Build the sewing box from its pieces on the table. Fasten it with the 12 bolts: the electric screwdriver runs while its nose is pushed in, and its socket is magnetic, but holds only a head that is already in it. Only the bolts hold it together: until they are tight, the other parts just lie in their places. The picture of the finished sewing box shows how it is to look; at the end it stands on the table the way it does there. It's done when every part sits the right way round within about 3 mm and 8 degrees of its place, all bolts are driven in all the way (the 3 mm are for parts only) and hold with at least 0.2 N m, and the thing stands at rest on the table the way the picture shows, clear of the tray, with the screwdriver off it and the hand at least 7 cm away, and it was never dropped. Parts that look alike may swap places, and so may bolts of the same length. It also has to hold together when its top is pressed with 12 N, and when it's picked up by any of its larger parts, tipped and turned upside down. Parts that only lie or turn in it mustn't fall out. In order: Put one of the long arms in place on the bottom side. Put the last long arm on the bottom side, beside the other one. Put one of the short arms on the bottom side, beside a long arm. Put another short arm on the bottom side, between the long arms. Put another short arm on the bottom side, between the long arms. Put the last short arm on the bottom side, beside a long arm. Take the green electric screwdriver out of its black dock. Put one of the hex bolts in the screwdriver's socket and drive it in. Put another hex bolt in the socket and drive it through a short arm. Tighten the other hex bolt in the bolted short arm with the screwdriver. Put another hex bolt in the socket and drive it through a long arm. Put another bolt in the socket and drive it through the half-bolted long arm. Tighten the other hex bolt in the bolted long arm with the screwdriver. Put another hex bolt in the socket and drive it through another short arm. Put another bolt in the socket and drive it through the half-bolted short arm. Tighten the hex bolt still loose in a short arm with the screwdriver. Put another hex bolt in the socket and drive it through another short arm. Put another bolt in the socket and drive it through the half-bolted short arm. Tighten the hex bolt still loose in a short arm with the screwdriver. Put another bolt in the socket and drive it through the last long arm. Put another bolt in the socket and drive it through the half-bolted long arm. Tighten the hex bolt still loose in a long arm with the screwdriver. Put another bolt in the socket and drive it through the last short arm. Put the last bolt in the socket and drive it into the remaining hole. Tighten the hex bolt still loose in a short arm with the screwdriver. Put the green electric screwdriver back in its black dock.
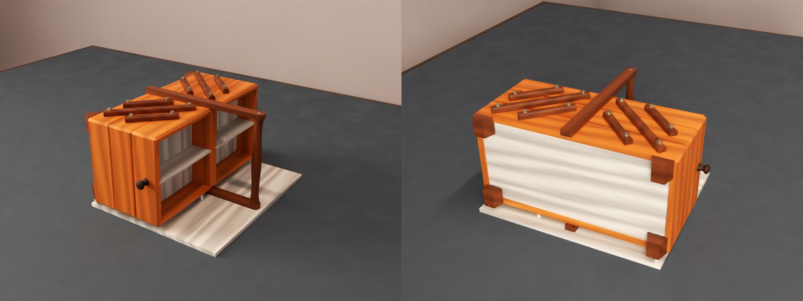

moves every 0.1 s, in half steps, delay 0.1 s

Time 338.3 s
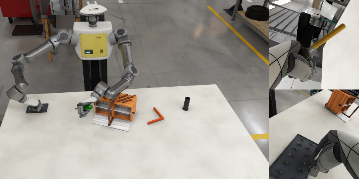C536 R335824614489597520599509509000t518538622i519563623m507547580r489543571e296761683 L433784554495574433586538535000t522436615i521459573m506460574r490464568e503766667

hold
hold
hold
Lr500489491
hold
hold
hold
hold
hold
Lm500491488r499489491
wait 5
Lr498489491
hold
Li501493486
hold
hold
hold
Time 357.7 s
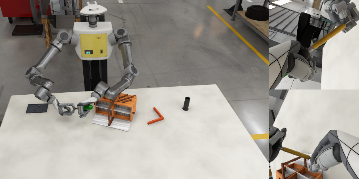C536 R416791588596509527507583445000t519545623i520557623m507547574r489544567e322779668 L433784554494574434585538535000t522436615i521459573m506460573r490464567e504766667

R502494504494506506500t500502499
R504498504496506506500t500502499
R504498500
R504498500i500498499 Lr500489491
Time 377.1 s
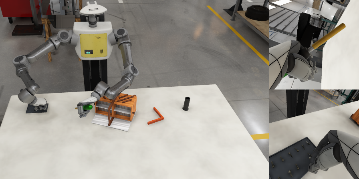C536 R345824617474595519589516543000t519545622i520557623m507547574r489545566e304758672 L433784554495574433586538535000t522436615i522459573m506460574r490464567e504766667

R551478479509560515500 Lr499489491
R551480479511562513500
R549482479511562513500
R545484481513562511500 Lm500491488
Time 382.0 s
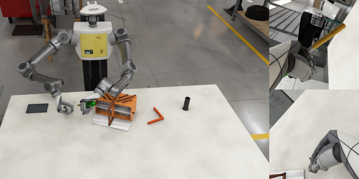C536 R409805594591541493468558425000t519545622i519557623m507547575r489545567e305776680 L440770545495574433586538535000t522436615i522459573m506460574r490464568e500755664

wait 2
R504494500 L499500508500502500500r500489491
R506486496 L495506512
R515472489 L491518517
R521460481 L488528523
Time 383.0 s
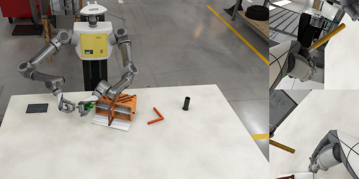C536 R415795587591541493468558425000t519545622i519557623m507547575r489545567e310771672 L435781551494574433586538534000t522436615i522459573m506460574r490464568e503763666

Ri500498499 L491520519
L497510512r498489491
R502496504 L499502508
Li500492487m499492488
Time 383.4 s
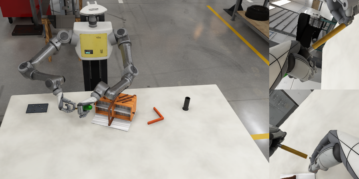C536 R415794587591541493468558425000t519545622i519557623m507547574r489545567e310771672 L433785554495574433586537535000t522436615i522459573m506460574r490464567e503765667

Rt500502499
hold
hold
hold
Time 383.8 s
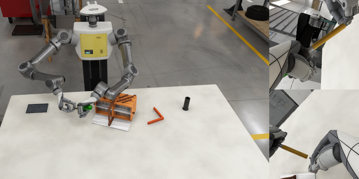C536 R415794587591541493468558425000t519545622i520557623m507547574r489545567e310770672 L433784554495574433586537535000t522436615i522459573m506460574r490464567e503765667

hold
hold
Lm500491488
hold
R502498502 Lm501491488
Li501492487
Lr500489491
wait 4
Lr499489491
hold
hold
hold
R502496504498504504500
R504494506491510509500 Lr498489491
R506492506487514513500
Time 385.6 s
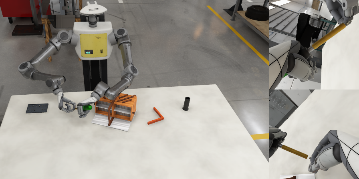C536 R415793587589543488464555425000t519545622i520557623m507547574r489545567e311771672 L433785554495575434586537535000t522436615i522459573m506460574r490464567e503765667

R506492504487518515500 Lm500492487
R506494504487518515500
R506496504485516515500
R508496505487514511500
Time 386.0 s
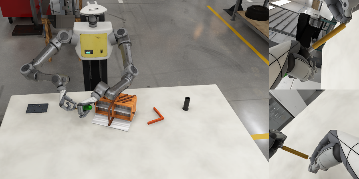C536 R415793586581552471447541426000t519545622i520557623m507547574r489545567e315775671 L433785554495575434586537535000t522436615i522459573m506461573r490464567e503765667

hold
hold
hold
Lm499491488
Lr499489491
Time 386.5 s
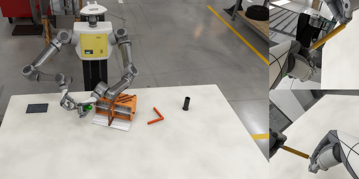C536 R415793586579552469445539426000t519545622i520557623m507547574r489545567e316777671 L433784554495574433586537535000t522436615i522459573m505461573r490464567e503765667

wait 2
Lm500491488
R502496502
hold
R502494500
R502494500500500502500
R504494502496504506500
R504496504491510509500 Lm501491488
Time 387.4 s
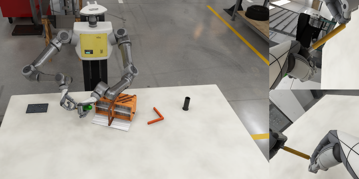C536 R415792585579553468444538426000t519545622i520557623m507547575r489545567e317776670 L433784554495575434586537535000t522436615i522459573m506460573r490464567e503765667

R502498502498502502500e504498494
R502498502509490491500
R500498502513486487500 Lr500489492
R500496502509490489500
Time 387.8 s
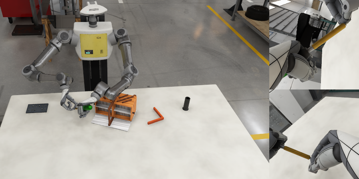C536 R415792586580552470446541426000t519545622i519557623m507547575r489545567e315775670 L433785554495575434586537535000t522436615i522459573m506460573r490464567e503765667

R502496504502496496500
R504496504496504504500
R504498502493506508500 Lm500491488r499489491
R502500502496506506500
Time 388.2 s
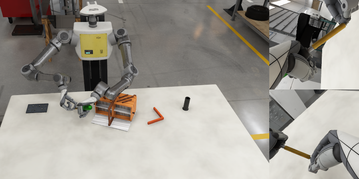C536 R416792586581551472448542426000t519545622i519557623m507547575r489545567e316775670 L433784554495575434586537535000t522436615i522459573m506460574r491464568e503765667

R502498500496504504500
R502498500
R500498500
R498496500 Lr498489491
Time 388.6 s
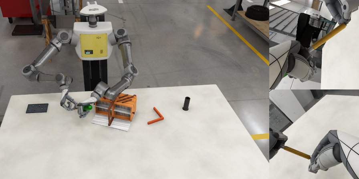C536 R415793585579552469445539426000t519545622i519557623m507547575r489545567e316776670 L433784554495575434586537535000t522436615i522459573m506460574r490464568e503765667

Li500492487
R500494502
R502494504498502504500 Lm499491488
R504494506495506508500
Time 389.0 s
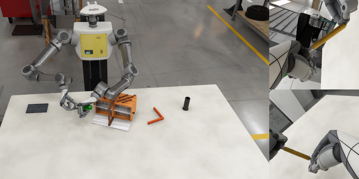C536 R415792585579552468445539426000t519545622i519557623m507547575r489545567e316776670 L433784554495575434586537535000t522436615i521459573m506460574r490464567e503765667

R505496508491510509500
R506496506489512511500
R504498504496506506500 Lm500491488
R504500502504496494500e496494500
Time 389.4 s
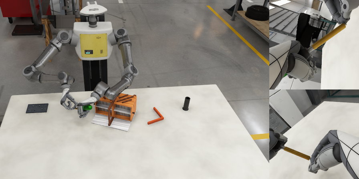C536 R415792585573556460438530428000t519545622i519557623m507547575r489545567e319777669 L433784554495575434586537535000t522436615i521459573m505460574r490464567e503765667

R500502498511486487500 Li501492487
R498500496515480481500
R496498498515482483500 Lm501491488
R498496500513486487500 Lr500489491
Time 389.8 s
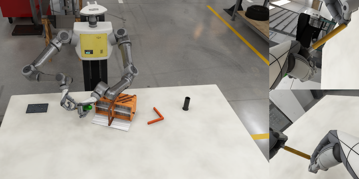C536 R415792585582550473449543425000t519545622i519557623m507547575r489545567e315774670 L433784554495574433586537535000t522436615i522459573m506460573r490464567e503765667

R500496502504496496500
R500496504496506506500
R501500508491510509500
R501500510489510511500
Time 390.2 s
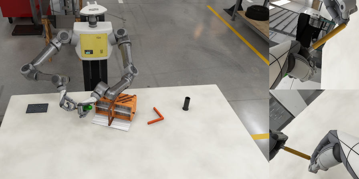C536 R415792585582551473449543426000t519545622i519557623m507547575r489545567e315775670 L433784554495574434586537535000t522436615i522459573m506460573r490464567e503765667

R499500508491508507500 Lr499489491
R498502506
R500502506 Lm500491488
hold
